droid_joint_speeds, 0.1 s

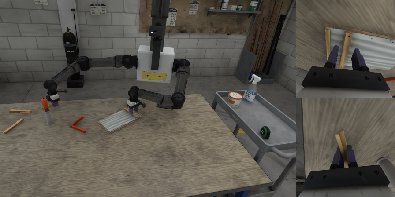R joints 35 86 -53 60 97 -73 10, 350 -778 44, 1 1 -100, 62 78 2, 13. L joints 70 -2 -87 99 71 -98 -33, 364 -136 66, 0 1 -100, 73 -68 -1, 39. Torso joints 241. Base. Camera 1576 2 969, -84 -2 -54, -7 100 6

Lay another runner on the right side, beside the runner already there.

[-0.10, 0.29, -0.01, 0.84, 0.26, 0.09, 0.35, 1.00, 0.00, 0.00, 0.00, 0.00, 0.00, 0.00, 0.00, 0.58, 0.000, 0.000, 0.000, 0.00]
